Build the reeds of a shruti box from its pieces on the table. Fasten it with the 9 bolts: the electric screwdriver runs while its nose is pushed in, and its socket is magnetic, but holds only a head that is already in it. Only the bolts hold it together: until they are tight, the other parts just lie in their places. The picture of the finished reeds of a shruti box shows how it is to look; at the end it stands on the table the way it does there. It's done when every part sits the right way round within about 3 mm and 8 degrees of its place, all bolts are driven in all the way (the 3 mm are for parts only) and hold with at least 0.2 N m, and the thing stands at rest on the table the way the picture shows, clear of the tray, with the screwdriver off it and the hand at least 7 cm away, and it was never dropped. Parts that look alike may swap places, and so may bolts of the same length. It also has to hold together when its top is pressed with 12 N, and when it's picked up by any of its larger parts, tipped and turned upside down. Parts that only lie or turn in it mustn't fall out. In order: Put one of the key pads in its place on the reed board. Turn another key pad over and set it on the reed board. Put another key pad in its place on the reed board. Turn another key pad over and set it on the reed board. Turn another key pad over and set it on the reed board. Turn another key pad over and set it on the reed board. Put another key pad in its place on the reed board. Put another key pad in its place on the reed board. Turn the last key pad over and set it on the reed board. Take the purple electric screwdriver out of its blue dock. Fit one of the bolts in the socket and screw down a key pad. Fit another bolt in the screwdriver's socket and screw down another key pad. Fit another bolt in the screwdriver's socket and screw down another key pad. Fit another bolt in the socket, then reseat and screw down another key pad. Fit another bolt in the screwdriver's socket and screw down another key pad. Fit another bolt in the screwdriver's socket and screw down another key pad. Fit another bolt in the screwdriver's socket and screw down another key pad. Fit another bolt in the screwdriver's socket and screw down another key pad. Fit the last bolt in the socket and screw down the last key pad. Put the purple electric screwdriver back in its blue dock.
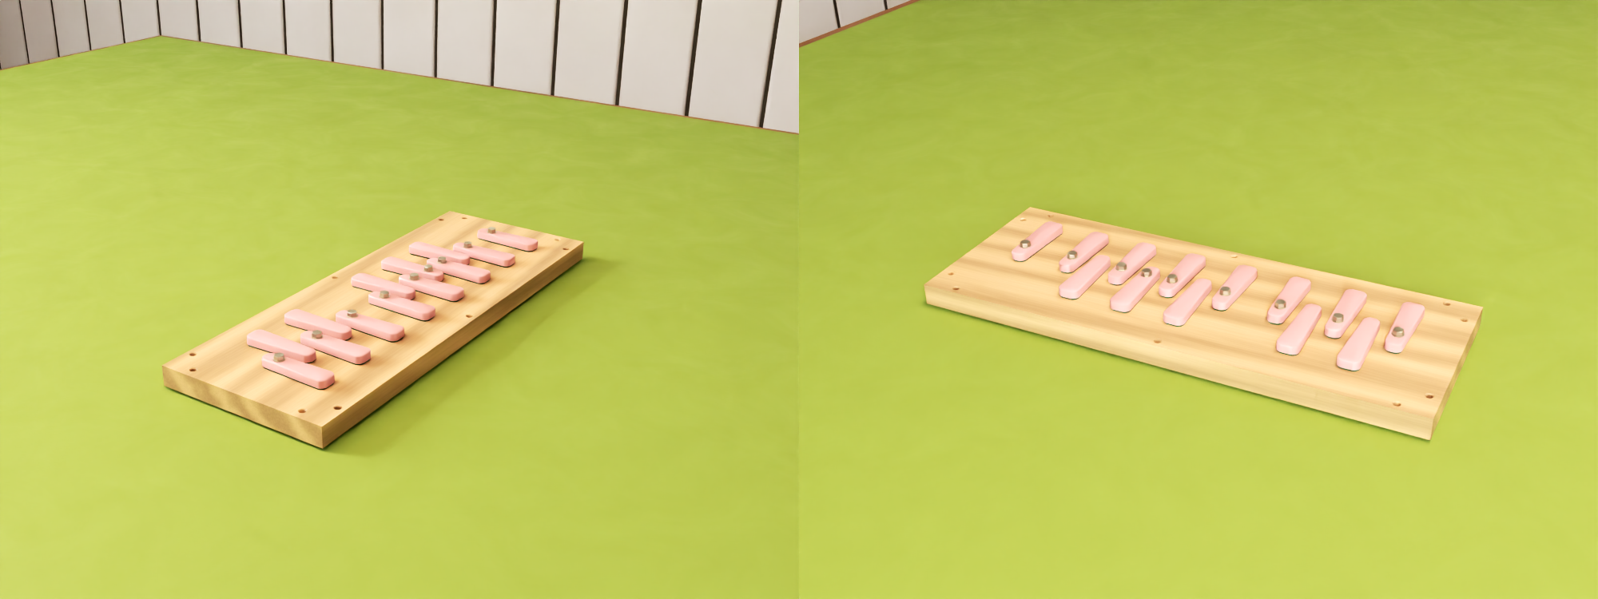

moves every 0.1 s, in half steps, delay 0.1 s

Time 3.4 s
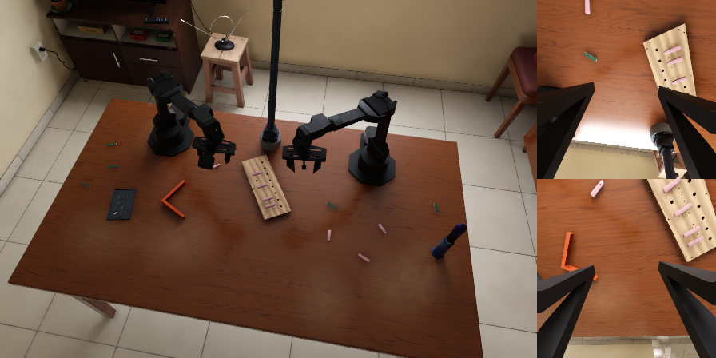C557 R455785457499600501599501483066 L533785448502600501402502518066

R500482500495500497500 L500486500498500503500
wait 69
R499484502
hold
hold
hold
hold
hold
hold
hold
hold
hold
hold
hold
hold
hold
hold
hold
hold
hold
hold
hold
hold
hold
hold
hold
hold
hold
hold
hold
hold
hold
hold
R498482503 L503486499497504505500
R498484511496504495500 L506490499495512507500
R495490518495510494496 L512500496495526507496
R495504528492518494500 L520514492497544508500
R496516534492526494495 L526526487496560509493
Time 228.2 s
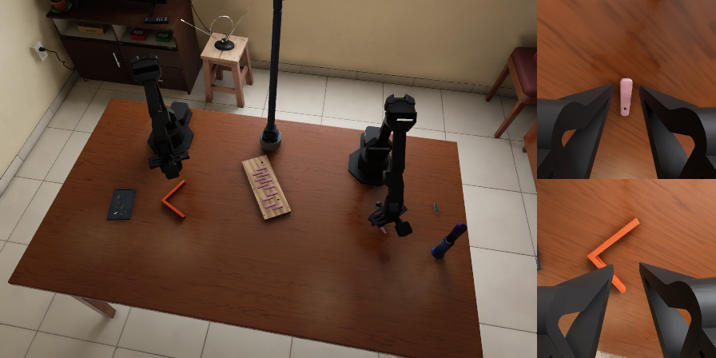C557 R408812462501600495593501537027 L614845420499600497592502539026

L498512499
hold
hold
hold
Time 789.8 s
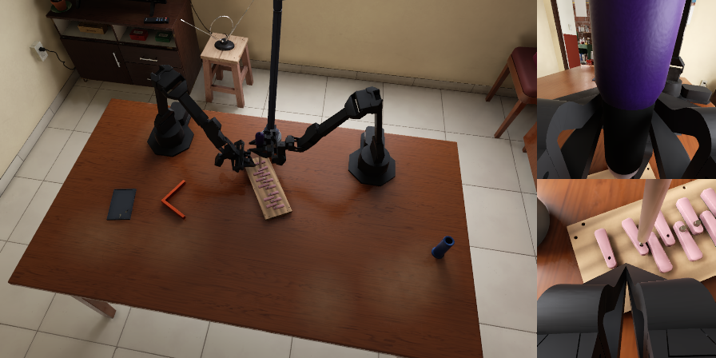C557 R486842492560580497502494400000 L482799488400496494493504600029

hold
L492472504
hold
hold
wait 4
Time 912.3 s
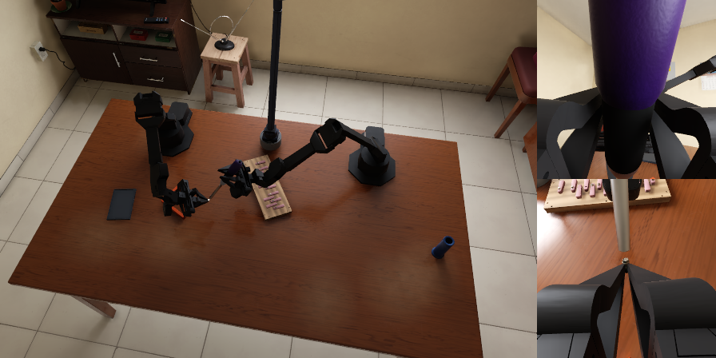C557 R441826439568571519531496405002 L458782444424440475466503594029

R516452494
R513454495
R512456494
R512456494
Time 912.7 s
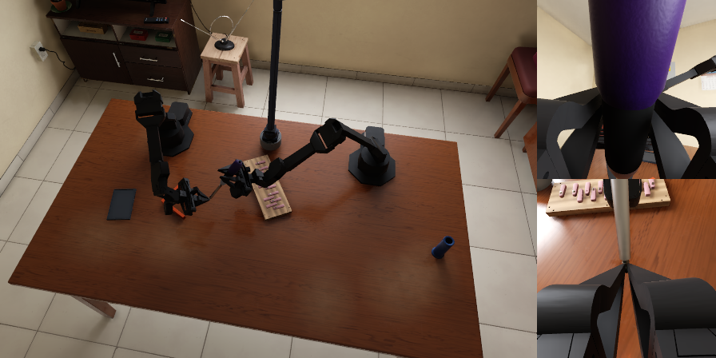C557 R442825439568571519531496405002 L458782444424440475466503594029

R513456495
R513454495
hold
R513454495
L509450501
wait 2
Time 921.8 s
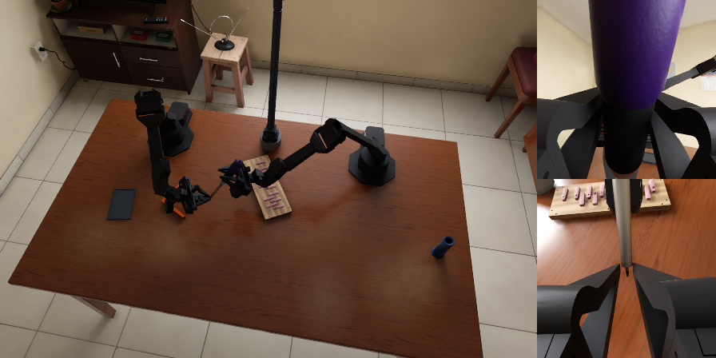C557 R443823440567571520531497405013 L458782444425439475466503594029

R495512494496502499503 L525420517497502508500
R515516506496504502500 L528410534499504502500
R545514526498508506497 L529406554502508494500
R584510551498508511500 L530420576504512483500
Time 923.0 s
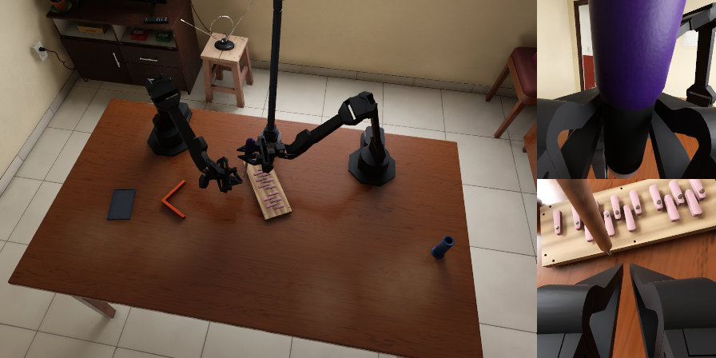C557 R476833470558581509516499401006 L476787472402486485484505599029

R564492615489512498500 L555504547502506487500
R555506596492510497500 L537512535501504496500
R546516571495508497500 L522510525499502502500
R539512539 L513496516
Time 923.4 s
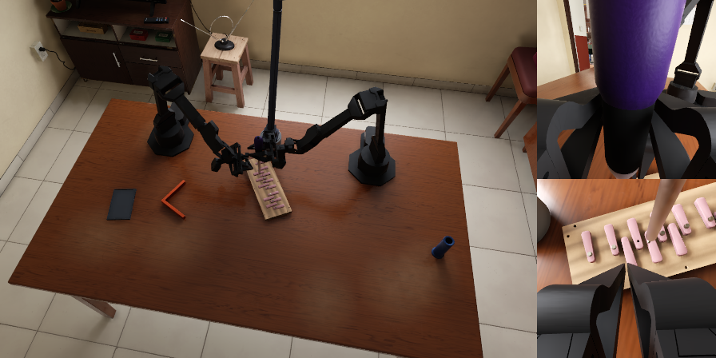C557 R485836487557582503511496401000 L482794478401497487487505599029

R531508514496502495500 L506488509498500506500
R522506500 L503486507
R517500497
R515494496
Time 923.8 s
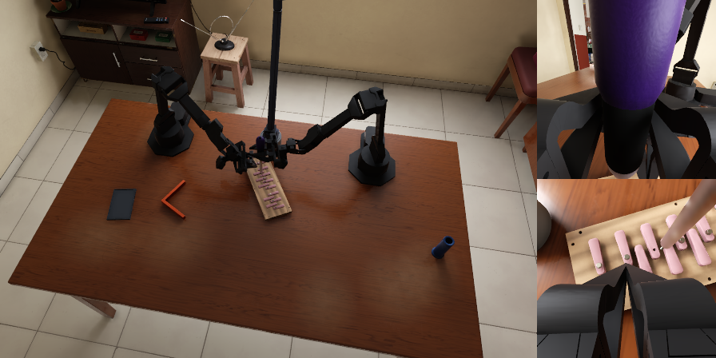C557 R488839489558582502510496401000 L483796479401497487487505599029

hold
hold
hold
hold
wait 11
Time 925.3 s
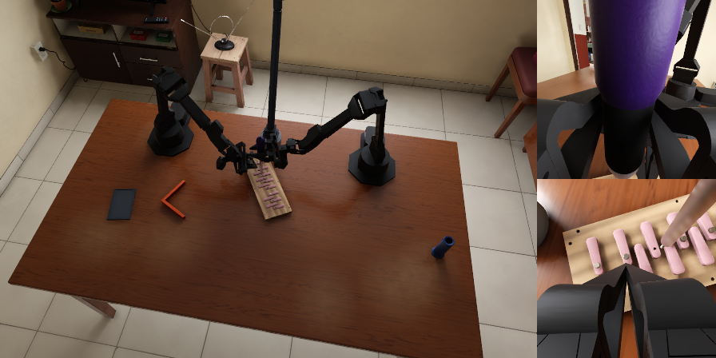C557 R488839489558582502510496401000 L483796479401497487487505599029

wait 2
R512486496
R512490496 L499480504
R509498497 L500482507
R505506496 L502486508
R502510497 L502490511
R497514498 L502490511
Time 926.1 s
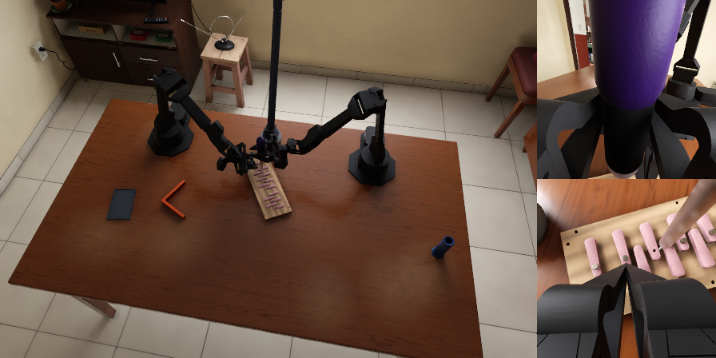C557 R489841488559581502511494401000 L484797480401497487487505599029

R495512497
hold
hold
L499480504
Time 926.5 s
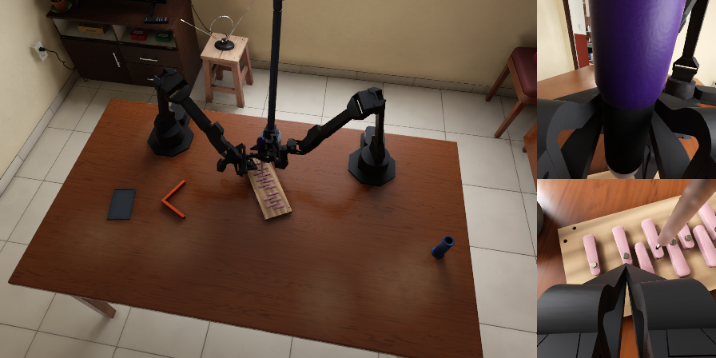C557 R489842489559581502511494401000 L484798480401497487487505599029

hold
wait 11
L501480506
hold
hold
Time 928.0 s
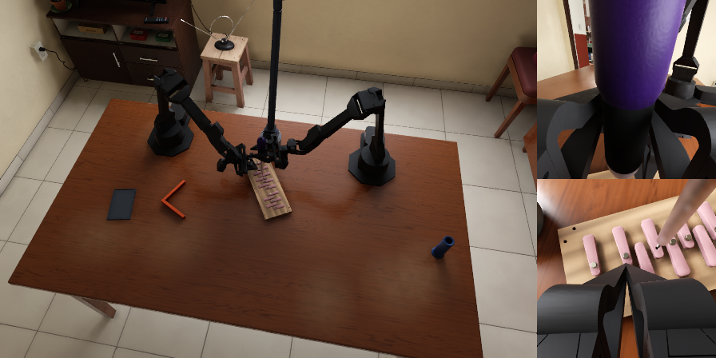C557 R489842489559580502511495401000 L484798480401497487487505599029

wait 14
L497476505
L494472505
L491470506
L489468505
L488466504
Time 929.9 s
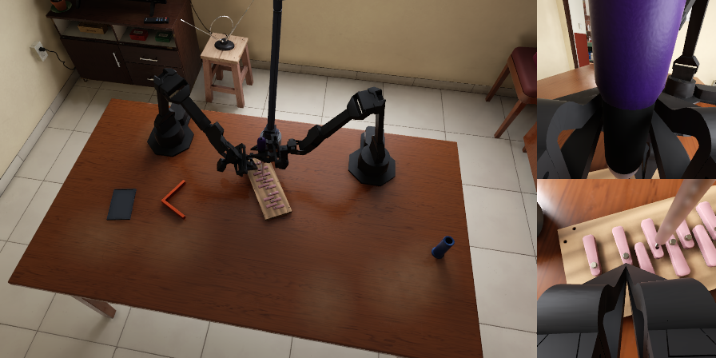C557 R489842489559580502511495401000 L484799481401498487487505599029

L488464504
hold
hold
hold
hold
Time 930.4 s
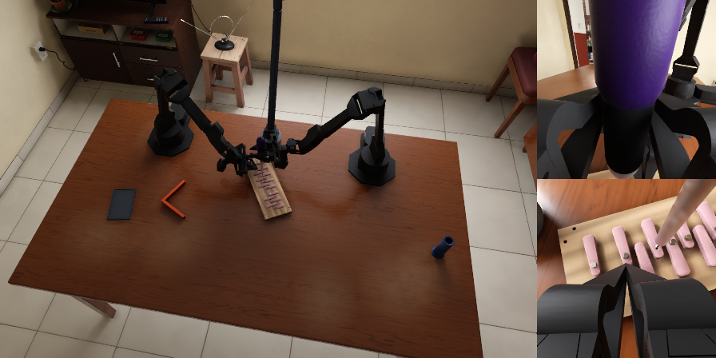C557 R489842489559580502511495401000 L484798480401498487487505599029

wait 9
L495472504
L495474504
L498480503
L499484504
L501486506
L502488504
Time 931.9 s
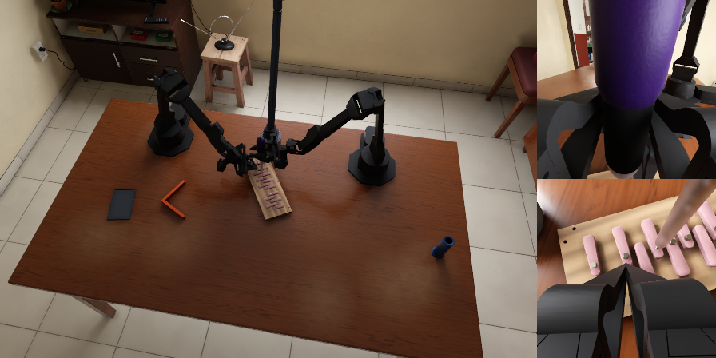C557 R489842489559580502511495401000 L484798481401497487487505599029

hold
hold
L499486504
hold
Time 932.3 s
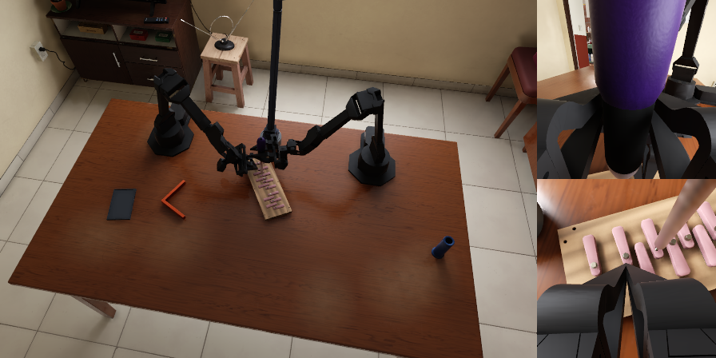C557 R489842489559580502511495401000 L484799481401496487487505599029

hold
hold
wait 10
L501486506
L503488507
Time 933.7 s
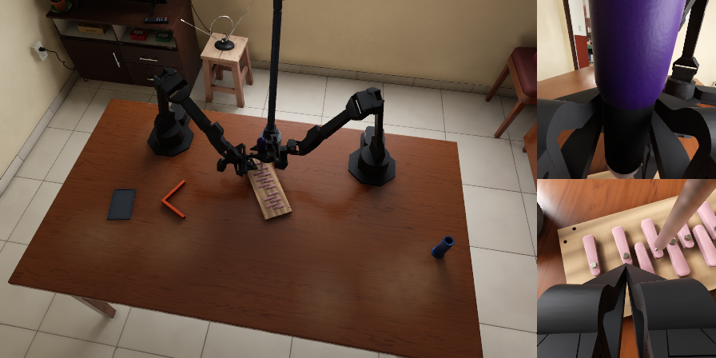C557 R489842489559580502511495401000 L484799481401496487487505599029

L504488505
L504490505
hold
L503492507
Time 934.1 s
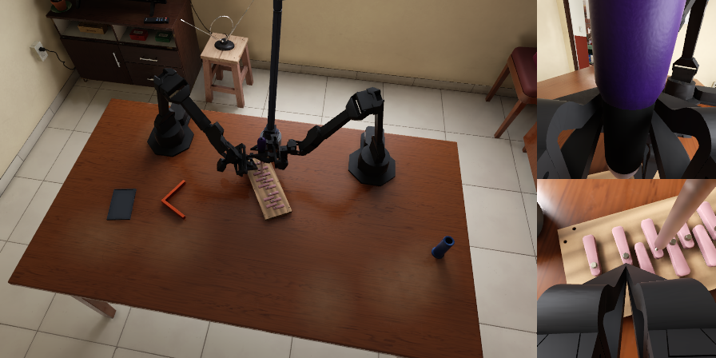C557 R489842489559580502511495401000 L484799481401495487487505599029

hold
L501494506
hold
L501494506
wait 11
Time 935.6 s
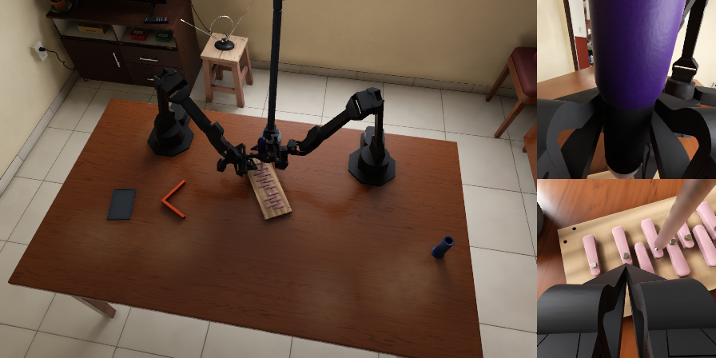C557 R489842489559580502511495401000 L484799481401495487487505599029

hold
hold
L501494506
hold
L503494507
hold
L504496505
hold
L503498507
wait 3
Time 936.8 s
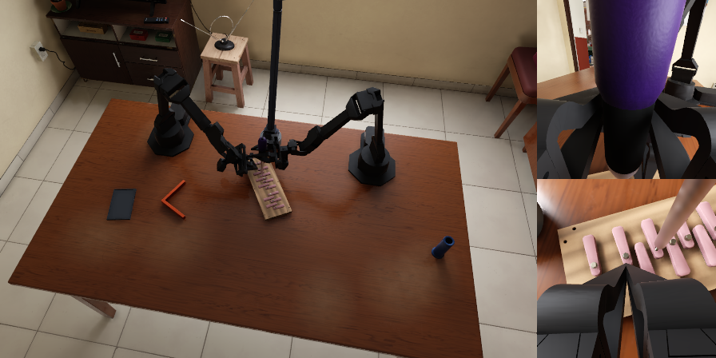C557 R489842489559580502511495401000 L485798481401494487487505599029

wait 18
L501500506
hold
hold
hold
hold
hold
hold
hold
hold
hold
hold
hold
hold
hold
hold
hold
hold
hold
L502500504
L504502505
hold
L504504505
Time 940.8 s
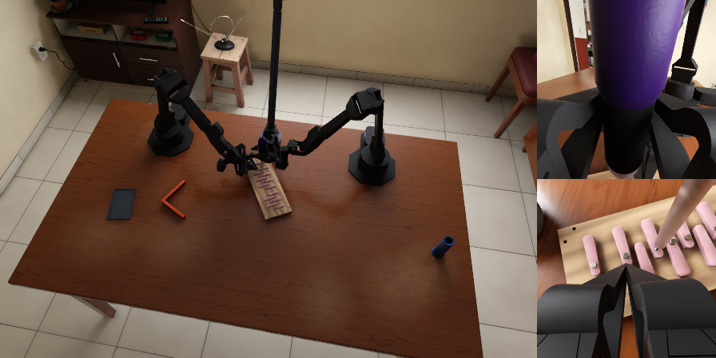C557 R489842489559580502511495401000 L485798481401494487487505599029

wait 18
L499498504
L496488502
L491474499
L487456494
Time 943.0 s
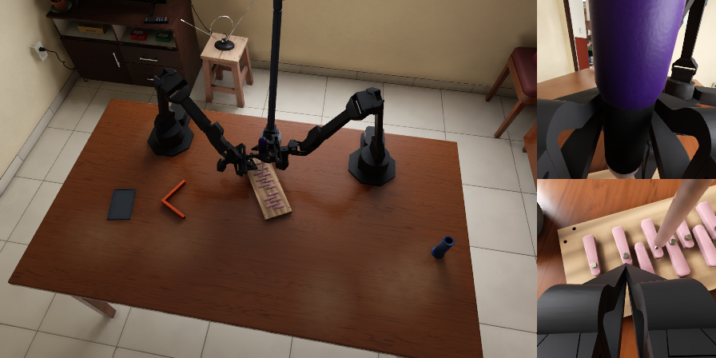C557 R489842489559580502511495401000 L485799481401495487487506599029

L487446491
L488438489
L492438490
L497444493
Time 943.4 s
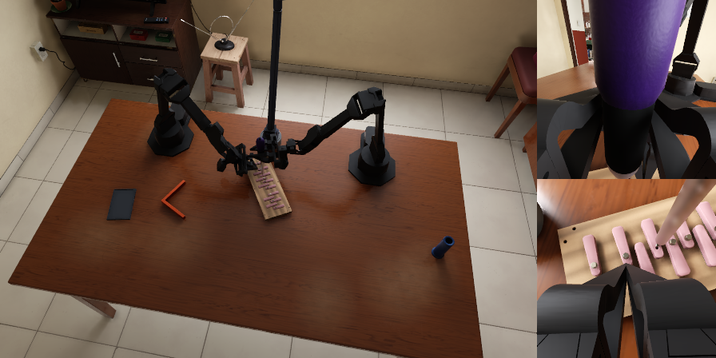C557 R489842489559580502511495401000 L483799480401500488488506599029

L504456498
L509468501
L512478504
L512486504
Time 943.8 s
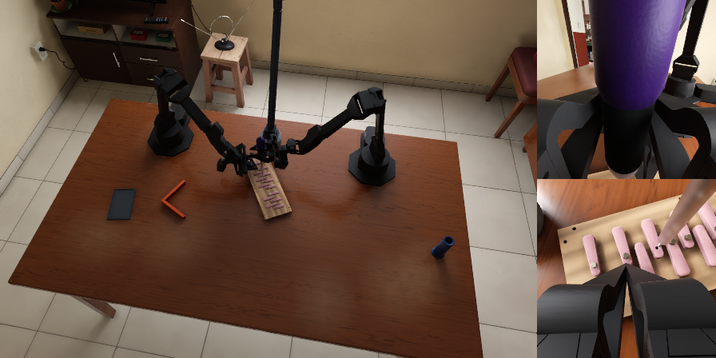C557 R489842489559580502511495401000 L484798480401498487487505599029

L507486505
hold
hold
hold
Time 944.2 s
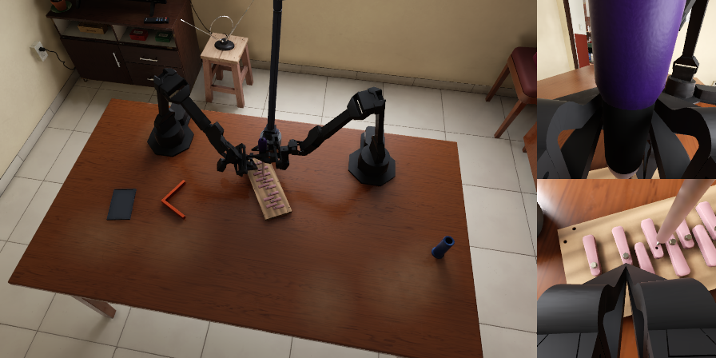C557 R489842489559580502511495401000 L485799480401497487487505599029

hold
hold
hold
L499482504
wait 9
L497478505
L493470503
L487458501
L482444498
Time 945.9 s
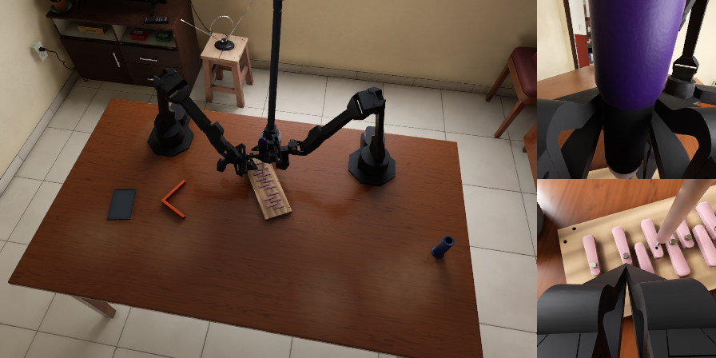C557 R489842489559580502511495401000 L485799480401497487487505599029

L481434496
L482426495
hold
L496438495
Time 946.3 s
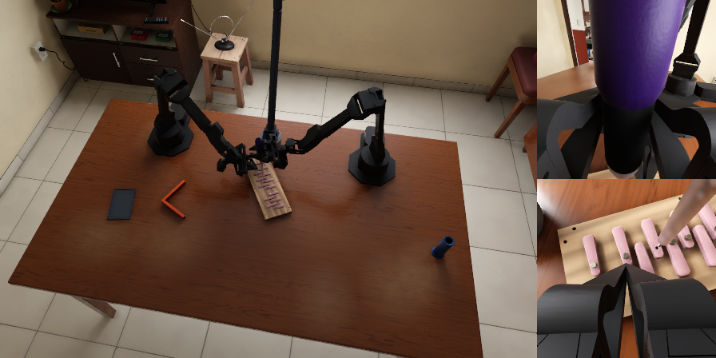C557 R489842489559580502511495401000 L482797480401500488488506599029

L502454497
L507466500
L512476501
L514484505
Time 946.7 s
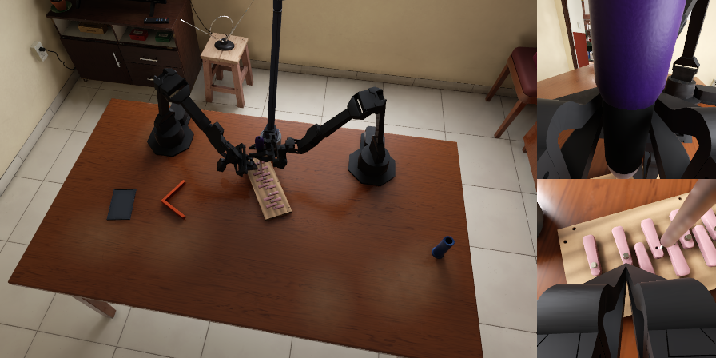C557 R489842489559580502511495401000 L483797480401498487487505599029

L511486505
hold
L501480506
hold
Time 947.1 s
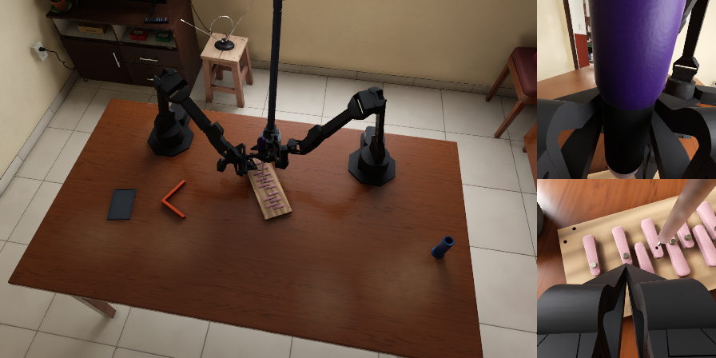C557 R489842489559580502511495401000 L484798480401497487487505599029

hold
hold
hold
hold
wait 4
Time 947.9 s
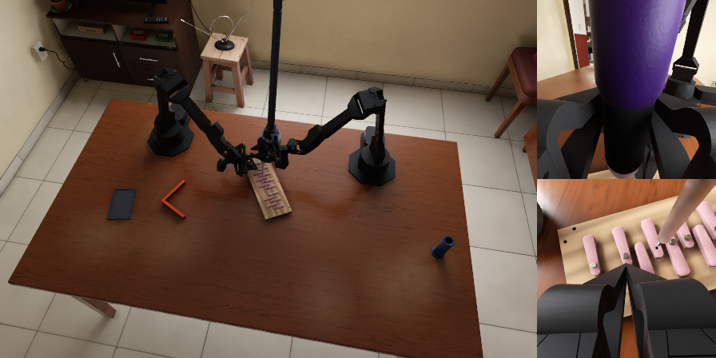C557 R489842489559580502511495401000 L484798480401497487487505599029

hold
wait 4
L498480506
L498482506
L499484509
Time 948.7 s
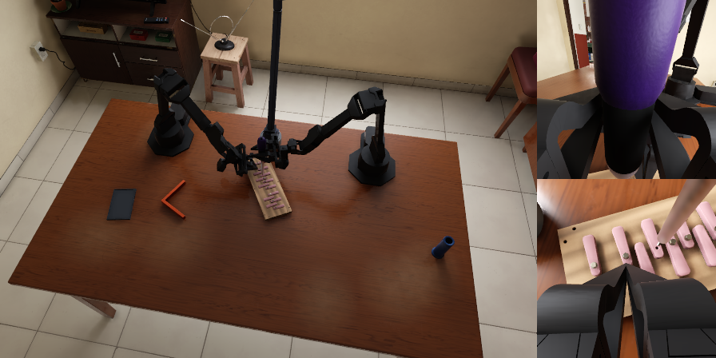C557 R489842489559580502511495401000 L484798480401497487487505599029

hold
hold
hold
hold
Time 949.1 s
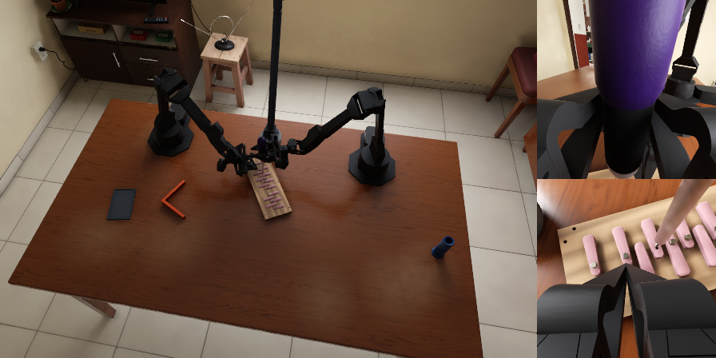C557 R489842489559580502511495401000 L484798481401497487487505599029

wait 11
L497476501
L494474498
L492472494
L488470492
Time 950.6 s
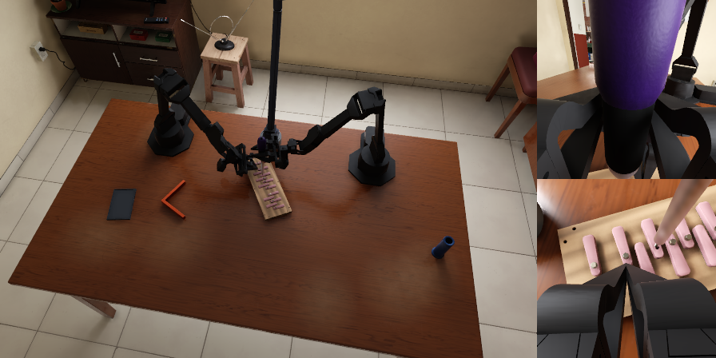C557 R489842489559580502511495401000 L484798481401497487487505599029

L488468489
hold
hold
hold
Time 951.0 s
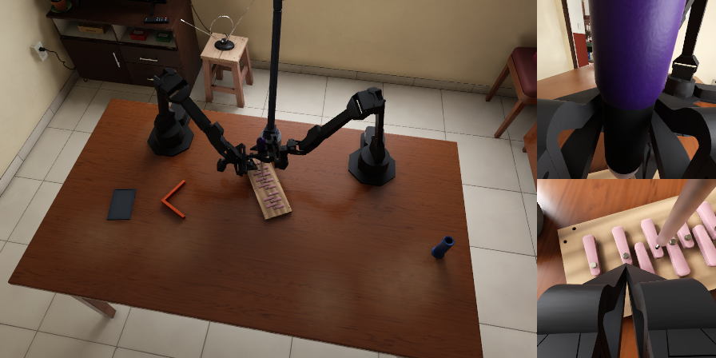C557 R489842489559580502511495401000 L484799480401498488488506599029

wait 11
L492468497
hold
L493466500
L493466503
L492466504
hold
hold
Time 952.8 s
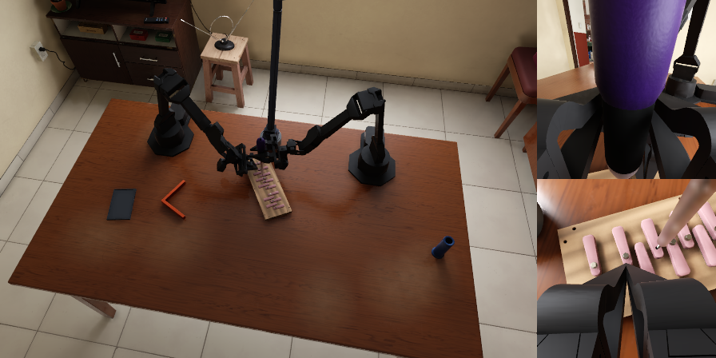C557 R489842489559580502511495401000 L484799480401498487487505599029

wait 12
L495468504
L497470505
L498474503
L499480504
L502484504
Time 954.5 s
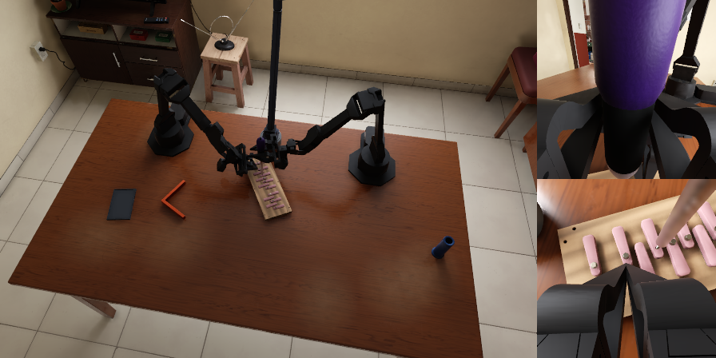C557 R489842489559580502511495401000 L484798480401497487487505599029

L502488504
hold
hold
L499484504
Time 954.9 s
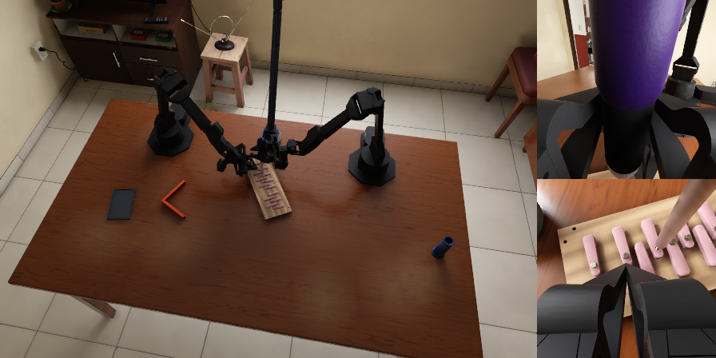C557 R489842489559580502511495401000 L484799480401496487487505599029

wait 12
L501486506
hold
L503488507
L503488507
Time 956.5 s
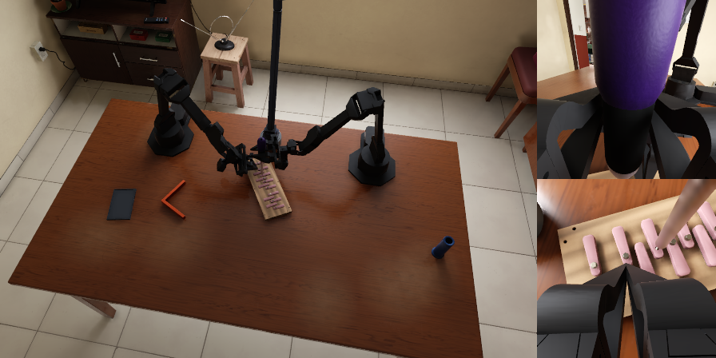C557 R489842489559580502511495401000 L484799480401496487487505599029

hold
L503490507
hold
hold
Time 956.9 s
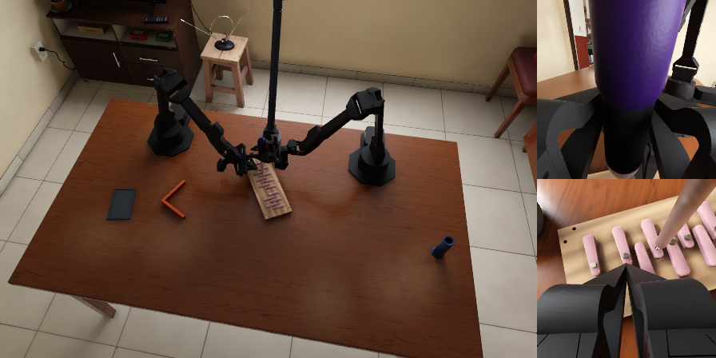C557 R489842489559580502511495401000 L484799480401495487487505599029

L500492507
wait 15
L500492507
hold
hold
hold
hold
L500494507
hold
hold
hold
hold
hold
hold
hold
hold
hold
hold
hold
hold
L500494507
hold
hold
hold
L502494508
hold
L500492510
L500494510
hold
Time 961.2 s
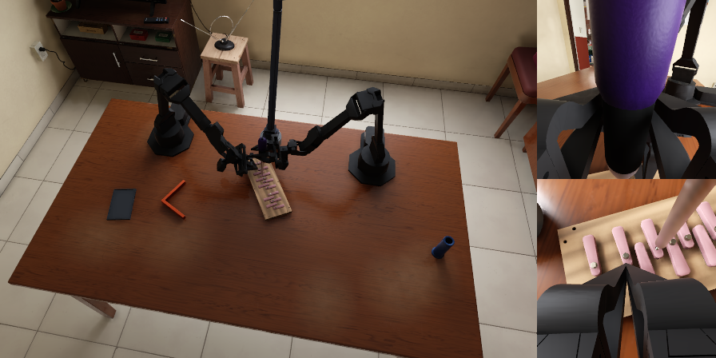C557 R489842489559580502511495401000 L485799480401495487486505599029

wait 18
L503496509
hold
hold
hold
hold
L502498508
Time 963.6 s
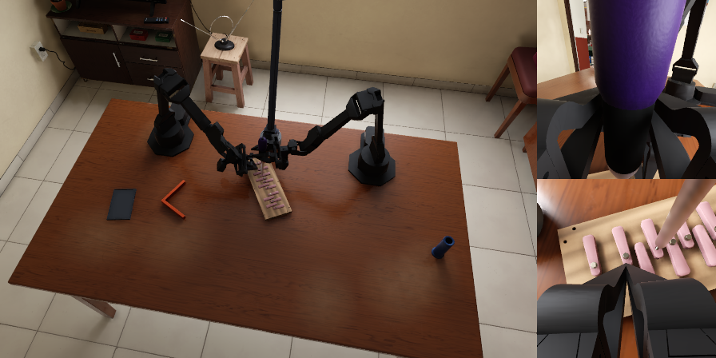C557 R489842489559580502511495401000 L485798481401494487486505599029

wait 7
L502498508
hold
hold
hold
hold
hold
L502496508
L498490506
L497480505
L492466502
L488444496
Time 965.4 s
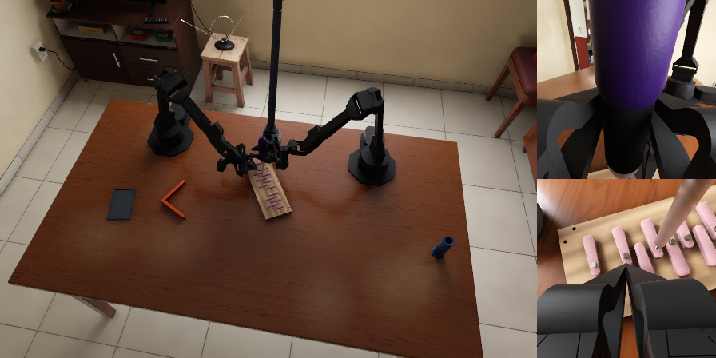C557 R489842489559580502511495401000 L485800481401497487487506599029

L485428494
L485422490
L491428492
L499444494
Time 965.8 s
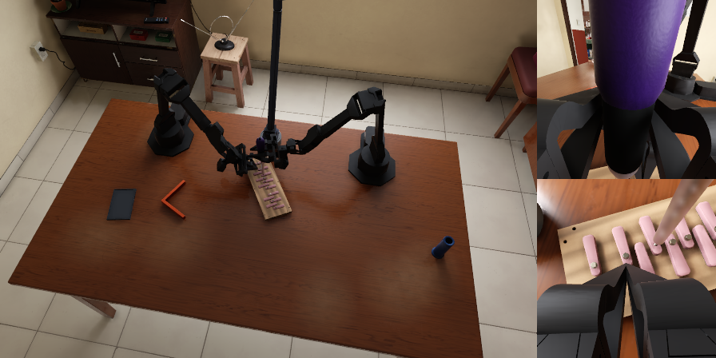C557 R489842489559580502511495401000 L483798481401500488488506599029

L504460501
L509470504
L513480506
L512488508
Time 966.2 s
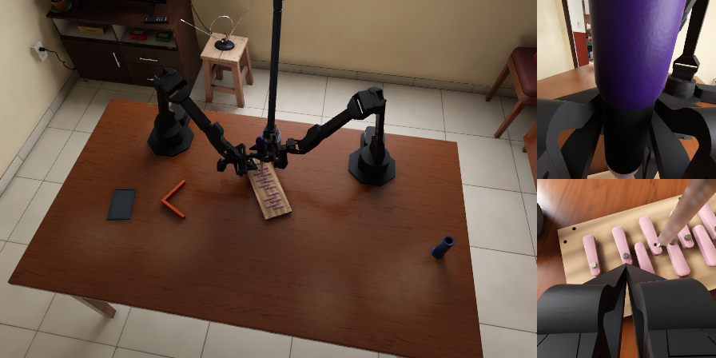C557 R489842489559580502511495401000 L484798480401498487487505599029

L506486509
hold
hold
hold
